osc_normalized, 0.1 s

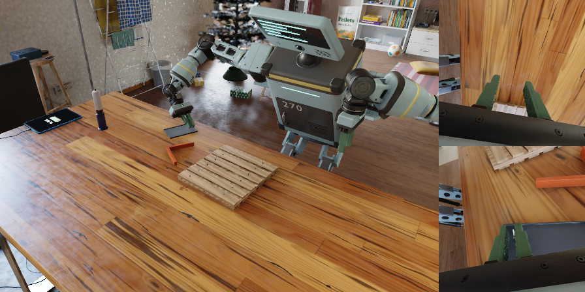R 304 -492 31, 19 79 -58, 97 -23 0, 12. L 432 279 267, -1 0 -100, 100 -4 -1, 41. Base. Camera 1392 498 818, -68 -51 -53, -60 80 1

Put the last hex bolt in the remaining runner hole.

[-0.003, -0.001, -0.012, 0.001, -0.002, 0.034, 0.78, 0.000, 0.000, 0.000, 0.000, 0.000, 0.000, 0.25, 0.000, 0.000, 0.000]
